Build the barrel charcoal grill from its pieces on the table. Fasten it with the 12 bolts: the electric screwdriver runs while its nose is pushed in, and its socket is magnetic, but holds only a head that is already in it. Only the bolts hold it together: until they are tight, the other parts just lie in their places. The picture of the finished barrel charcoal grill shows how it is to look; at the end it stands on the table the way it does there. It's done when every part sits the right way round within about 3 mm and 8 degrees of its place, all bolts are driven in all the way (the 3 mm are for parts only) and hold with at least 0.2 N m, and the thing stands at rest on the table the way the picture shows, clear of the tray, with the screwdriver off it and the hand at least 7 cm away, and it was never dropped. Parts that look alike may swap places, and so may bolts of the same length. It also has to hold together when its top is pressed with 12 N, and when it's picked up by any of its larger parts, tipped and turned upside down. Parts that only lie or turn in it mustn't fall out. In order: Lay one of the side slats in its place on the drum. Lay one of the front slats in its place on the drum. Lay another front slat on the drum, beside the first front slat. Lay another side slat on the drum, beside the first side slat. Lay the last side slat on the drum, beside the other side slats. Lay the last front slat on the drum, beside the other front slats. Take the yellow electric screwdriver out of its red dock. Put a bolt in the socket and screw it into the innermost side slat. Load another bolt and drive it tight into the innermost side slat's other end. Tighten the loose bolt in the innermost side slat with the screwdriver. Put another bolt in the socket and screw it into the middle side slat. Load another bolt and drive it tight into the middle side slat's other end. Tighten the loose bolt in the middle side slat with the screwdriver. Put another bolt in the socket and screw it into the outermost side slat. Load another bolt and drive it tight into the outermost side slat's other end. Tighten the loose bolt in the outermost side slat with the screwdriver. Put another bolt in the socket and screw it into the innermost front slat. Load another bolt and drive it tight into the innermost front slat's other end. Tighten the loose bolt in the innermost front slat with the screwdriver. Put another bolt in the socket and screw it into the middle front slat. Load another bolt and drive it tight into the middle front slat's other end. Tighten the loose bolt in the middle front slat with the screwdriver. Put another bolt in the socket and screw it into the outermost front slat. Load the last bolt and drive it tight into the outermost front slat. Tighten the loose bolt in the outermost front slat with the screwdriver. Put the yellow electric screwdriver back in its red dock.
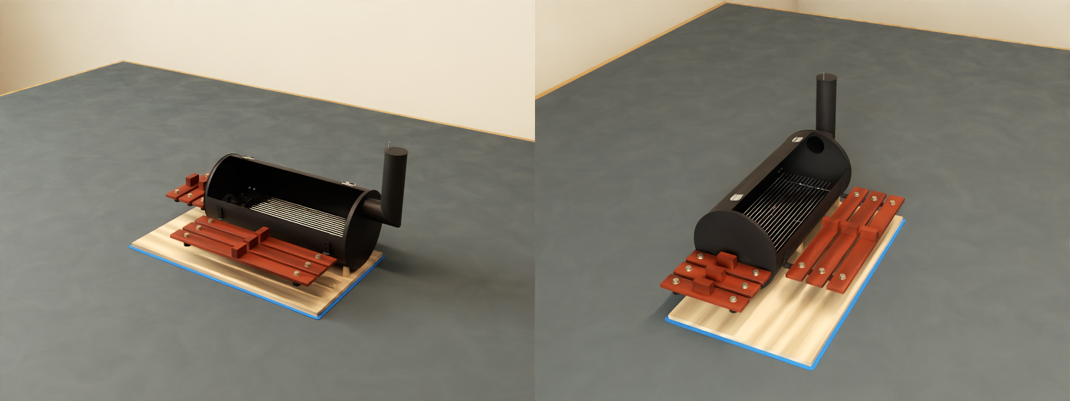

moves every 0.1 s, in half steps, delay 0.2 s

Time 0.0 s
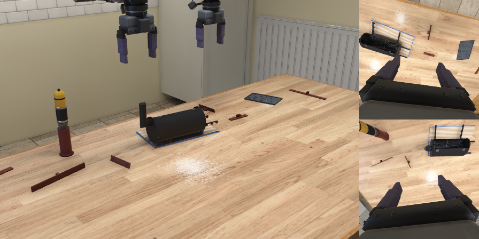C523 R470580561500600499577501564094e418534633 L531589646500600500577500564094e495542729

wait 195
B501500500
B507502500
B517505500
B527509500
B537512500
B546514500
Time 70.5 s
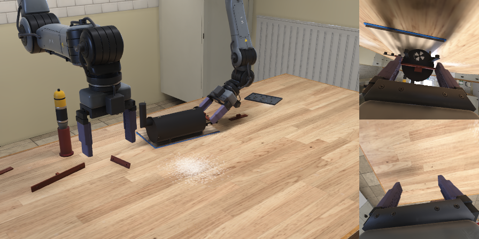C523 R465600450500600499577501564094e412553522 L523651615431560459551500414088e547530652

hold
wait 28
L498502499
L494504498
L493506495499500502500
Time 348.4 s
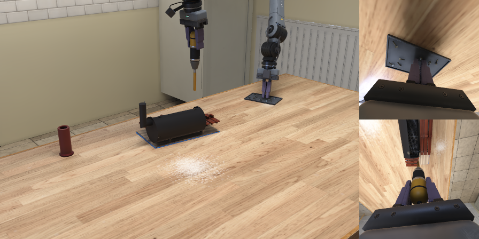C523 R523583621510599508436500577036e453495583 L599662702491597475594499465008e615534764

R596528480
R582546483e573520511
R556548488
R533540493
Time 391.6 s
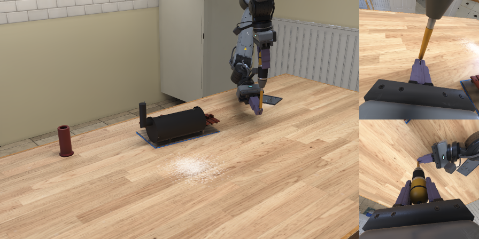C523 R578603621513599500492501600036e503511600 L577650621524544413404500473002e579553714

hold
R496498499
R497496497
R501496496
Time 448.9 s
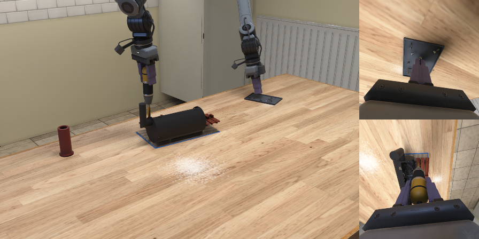C523 R473612605510599508436501577036e412493597 L592655704522596485553501585002e576548787

R500506500 L490474434474464518500
L490488434470460521500e457520483
L490494438472460523500
L491496441472462523500
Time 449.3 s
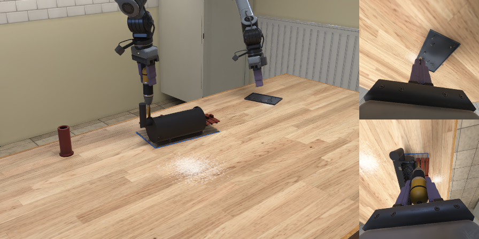C523 R473613605510599508436500577036e412494597 L590646692516595473531521593002e568551785

R500504500 L488498442473462526500
L488500442474464528500
L491500441476464529500
R500506500 L490498442478464530500
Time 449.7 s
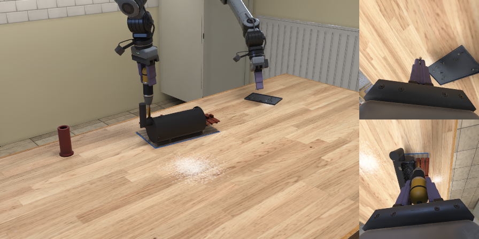C523 R473613605510599508436500577036e412494597 L587645677508589455493546589002e558555778

L490498442477466532500
L490500442476466534500
L490500442477468536500
L490500442479468537500
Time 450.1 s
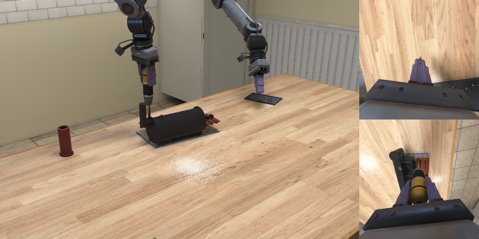C523 R473613604510599508436500577036e412494597 L585646666502582442462554575002e551559768

L491502445481470538500e494510450
L491502447480472539500
R500506500 L493500448482472540500
L491502445483474543500
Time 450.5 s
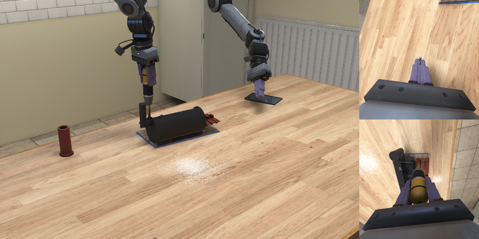C523 R473613604510599508436500577036e412494597 L583646653495571429431549554002e549561756

L491504445483476543500
L492502443483478543500
L490504438485478544500
L489508429485480544500
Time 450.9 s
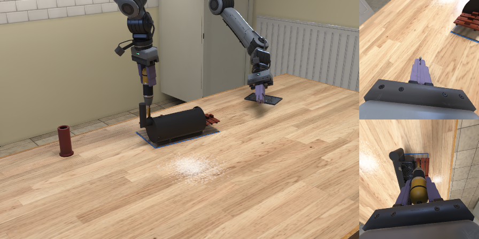C523 R473614604510599508436500577036e412494597 L581647641489557419410529532002e551562743

L489510429487486538500
L492512443493492523500
L494512461498496510500
R499506502 L496508483
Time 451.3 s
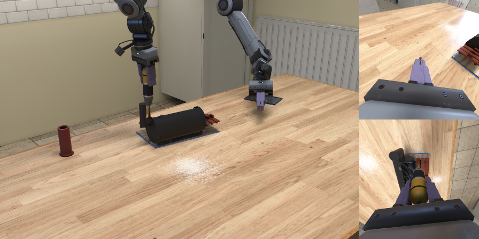C523 R473614604510599508436500577036e412494597 L578648625485544411402503518002e562560725

hold
hold
hold
hold
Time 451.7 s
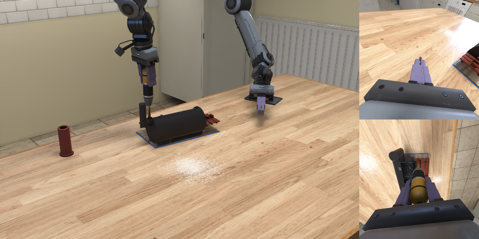C523 R473614605510599508436500577036e412494597 L578650622485543411401501517002e565559721

hold
R500506500
hold
hold
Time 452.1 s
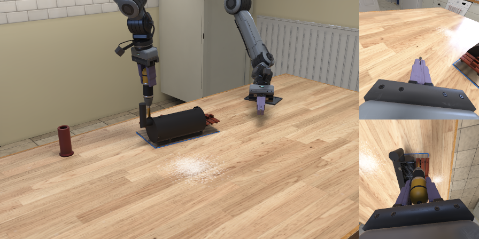C523 R473614605510599508436500577036e412494597 L578650622485543411401501517002e565559721

hold
hold
hold
L500500500
